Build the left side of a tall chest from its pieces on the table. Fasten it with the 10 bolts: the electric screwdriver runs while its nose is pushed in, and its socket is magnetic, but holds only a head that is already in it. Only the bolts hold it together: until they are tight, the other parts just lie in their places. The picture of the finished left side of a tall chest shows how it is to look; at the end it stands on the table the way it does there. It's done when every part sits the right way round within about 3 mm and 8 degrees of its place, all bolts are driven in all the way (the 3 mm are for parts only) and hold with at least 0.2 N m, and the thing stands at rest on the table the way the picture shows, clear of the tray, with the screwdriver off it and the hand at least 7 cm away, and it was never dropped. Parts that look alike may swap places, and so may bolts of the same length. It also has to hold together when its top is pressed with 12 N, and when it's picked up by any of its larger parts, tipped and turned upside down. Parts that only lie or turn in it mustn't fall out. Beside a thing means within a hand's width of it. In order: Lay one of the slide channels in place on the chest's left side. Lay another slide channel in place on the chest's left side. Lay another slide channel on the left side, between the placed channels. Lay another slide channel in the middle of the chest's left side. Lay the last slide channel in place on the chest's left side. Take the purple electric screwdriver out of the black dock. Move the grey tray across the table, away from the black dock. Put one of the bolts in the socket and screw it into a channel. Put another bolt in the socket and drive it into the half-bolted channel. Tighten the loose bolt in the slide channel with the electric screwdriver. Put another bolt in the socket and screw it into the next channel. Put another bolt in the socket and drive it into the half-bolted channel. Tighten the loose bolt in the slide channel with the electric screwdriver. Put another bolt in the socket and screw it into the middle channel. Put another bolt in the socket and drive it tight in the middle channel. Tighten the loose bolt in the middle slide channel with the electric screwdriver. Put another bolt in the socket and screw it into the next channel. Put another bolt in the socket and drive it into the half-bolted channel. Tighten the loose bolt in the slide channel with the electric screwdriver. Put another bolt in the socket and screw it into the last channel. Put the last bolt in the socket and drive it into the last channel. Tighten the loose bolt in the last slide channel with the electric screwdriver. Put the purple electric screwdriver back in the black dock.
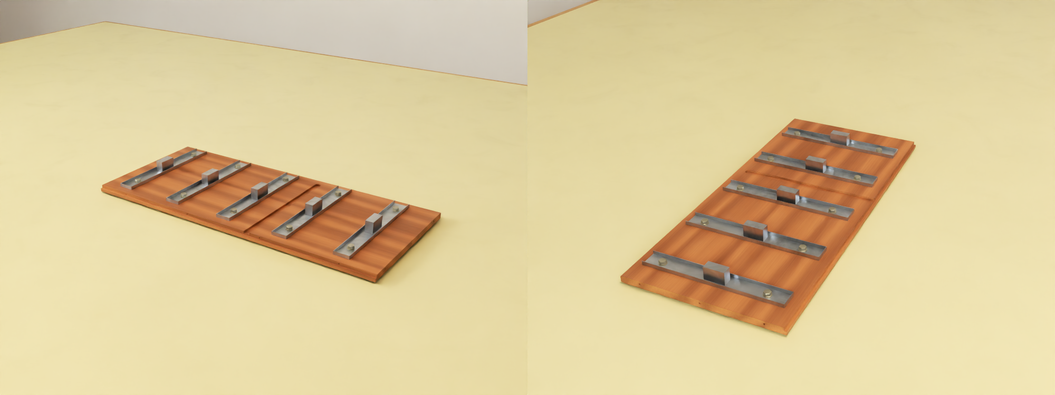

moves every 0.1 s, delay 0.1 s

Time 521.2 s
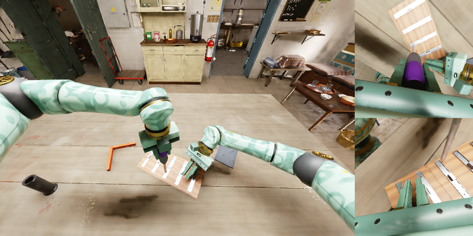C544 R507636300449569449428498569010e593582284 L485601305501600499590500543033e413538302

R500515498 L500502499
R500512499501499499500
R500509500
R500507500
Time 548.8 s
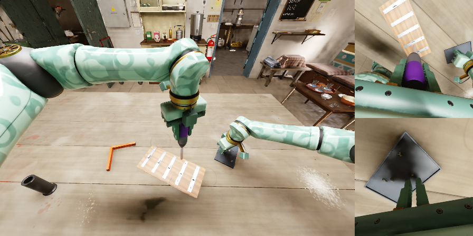C544 R558642334493599514410500457010e610559282 L503579310501600499590500543033e430525304

R500505499
R500503500
R500504499
R500503500
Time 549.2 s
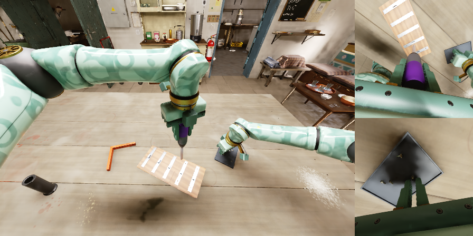C543 R559645334493599513411500454010e610559283 L503579310501600499590500543033e430525304

R500499499
hold
hold
R500499500
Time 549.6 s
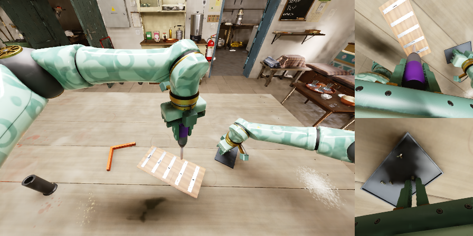C543 R559645334493599513411500454010e610559283 L503579310501600499590500543033e430525304

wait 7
R500500499500500500497
hold
hold
R500499500500500500497
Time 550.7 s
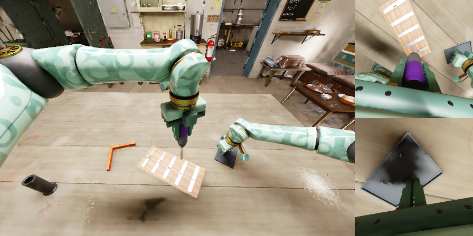C543 R559645334493599513411500454004e610559283 L503579310501600499590500543033e430525304

hold
hold
hold
hold
R500500499500500500509
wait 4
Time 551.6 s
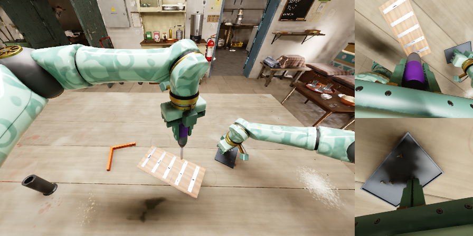C543 R559645334493599513411500454002e610559283 L503579310501600499590500543033e430525304

hold
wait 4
R500499500500500500505
R500496500
R499491500
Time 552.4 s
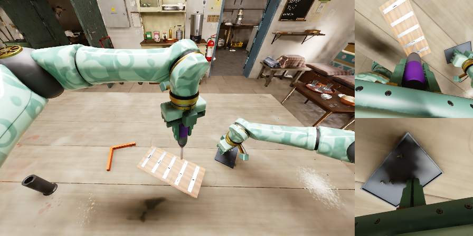C543 R559645334493599513411500454002e610559283 L503579310501600499590500543033e430525304

R496484498499503502500
R492480495497507506505
R484482491493516512500
R475486487489524517500
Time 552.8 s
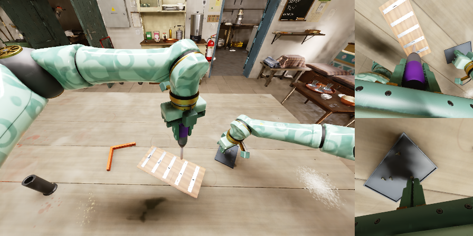C544 R557639334490599512409496459002e611557282 L503579310501600499590500543033e430525304

R469490485486529520500
R466492485483531522500
R466493485480531521500
R466492485477530521500
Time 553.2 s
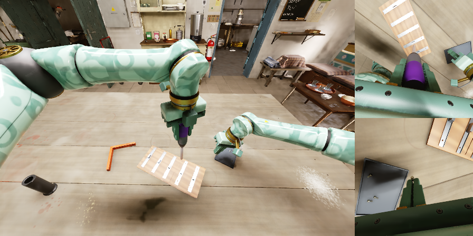C543 R545634328466594501406466501002e613561279 L503579310501600499590500543033e430525304

R466491485475529520500
R466490484473527519500
R466489483470525518500
R467489483468523517500
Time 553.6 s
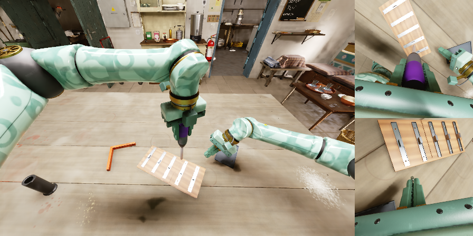C543 R531631322439579490430452553002e612569277 L503579310501600499590500543033e430525304

R468489484467521516500
R468489485466519515500
R469490486468516513500
R472490487472512511500
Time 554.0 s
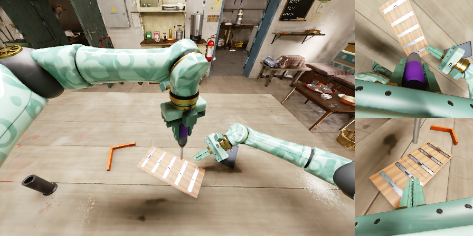C543 R517626316418554480462476589002e608578274 L503579310501600499590500543033e430525304

R476491490481508507500
R480491492491504504500
R485493495
R490496496
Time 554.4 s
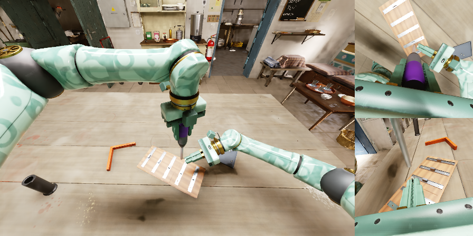C544 R507623312411538477475501597002e605584273 L503579310501600499590500543033e430525304

R495498498500500500500
hold
hold
R500499499
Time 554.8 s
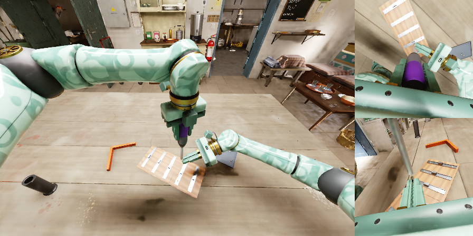C543 R504622311410538477476501597002e604584274 L503579310501600499590500543033e430525304

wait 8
R498497499
R496495499
R497495499
R499495499
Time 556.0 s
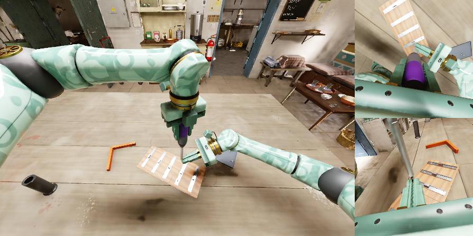C543 R503621311410538477476501597002e604584274 L503579310501600499590500543033e430525304

R500494499
R500493499
R499492499
R499492499500500502500
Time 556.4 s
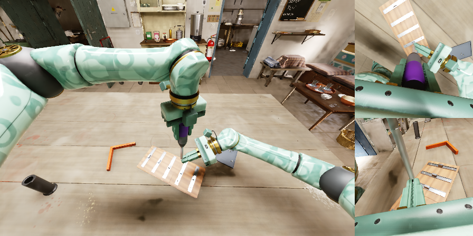C543 R503619310411538477476501597002e604583274 L503578310501600499590500543033e430525304

R498493499497500510500
R497495499495500520500
R497496499494500525500
R497495499494500525500
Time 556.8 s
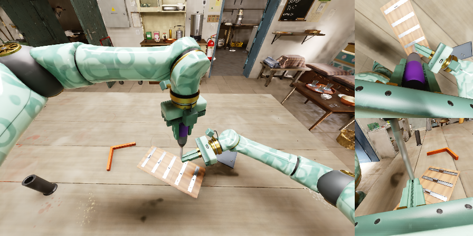C543 R503617310406526476476501597002e603587272 L503578310499600499590501543033e431524304

R498495499496500517500
R499497499
R500498499
R501498499
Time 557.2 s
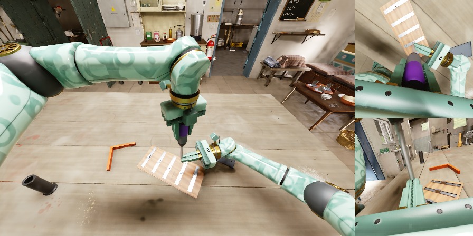C544 R502617310403502475475501597002e598595269 L503578310500600499590500543033e431524304

hold
hold
R499500499
R499502499
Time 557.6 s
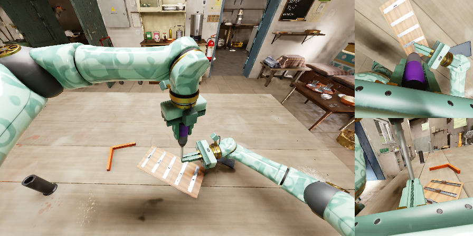C543 R503617310403502475475501597003e598595269 L503578310501600499590500543033e430525304

R499503499
R500503499
R500503499
hold
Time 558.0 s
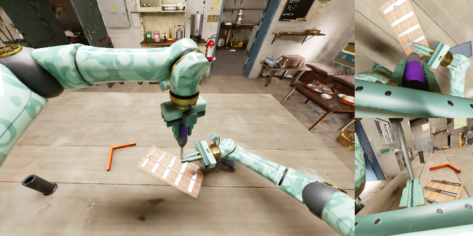C544 R502618310403502475475501597002e597595269 L503579310500600499590500543033e430525304

hold
hold
hold
hold
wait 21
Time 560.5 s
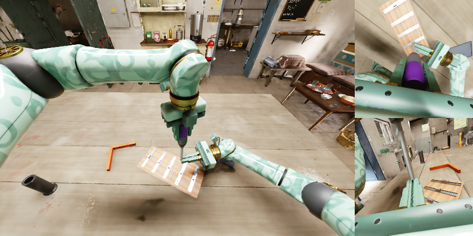C543 R502618310403501475475501597002e597596269 L503579310500600499590500543033e430525304

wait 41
R500501499500500500514
R500501499500500500508
hold
hold
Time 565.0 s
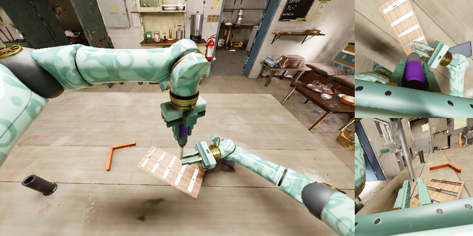C543 R502619310403501475475501597016e597596269 L503579310501600499590500543033e430525304

hold
hold
hold
hold
R501499500
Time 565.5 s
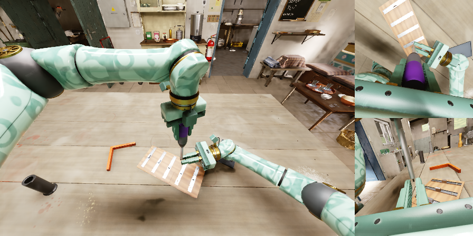C543 R502619310403501475475501597010e597596269 L503579310501600499590500543033e430525304

R504499500 L500496499
R507500501500500499500e506494501 L500493499
R510504499500502494500 L501491499
R511509495501504487500 L501491499
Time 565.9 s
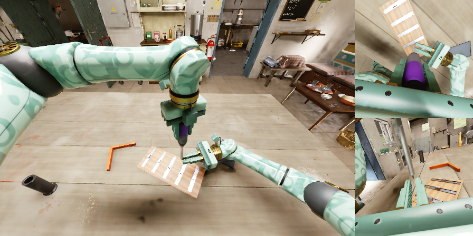C544 R504619311403503476476502597010e598595269 L503577310501600499590500543033e430524304

R506515487501506478500 L500493499
R500519482501508471500
R497519482502510472500
R498516485503511475500e516469511
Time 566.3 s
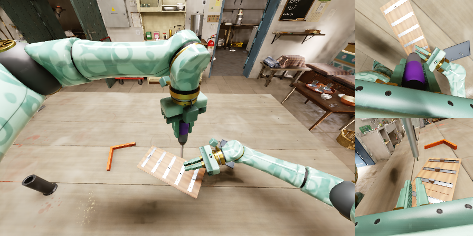C543 R506626305408536485487506599010e608588267 L503576310501600499590500543033e430523304

R500515486502511477500
R500516488502510479500
R499517489502509481500
R499517493502508486500
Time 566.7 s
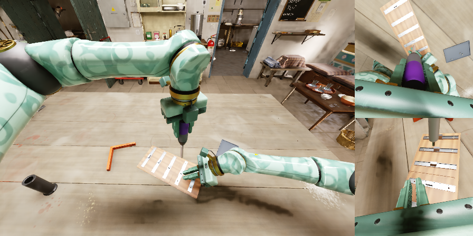C543 R506633299423564500503504600010e612575273 L503576310501600499590500543033e430523303

R500517496502506491500 L500498499
R501515498 L501501500
R500512500 L503507502
R500509500 L505517506
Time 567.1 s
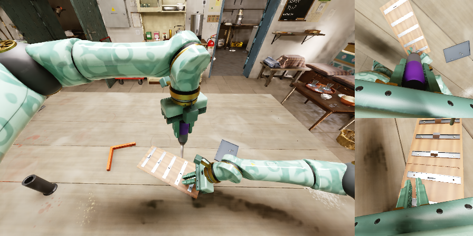C543 R505640298430571507510501599010e610577274 L503576310501600499590500543033e430523304

R500508500 L507527510
R501506500e498500501 L509534513
R501503500 L510537514
R501504500 L508535512
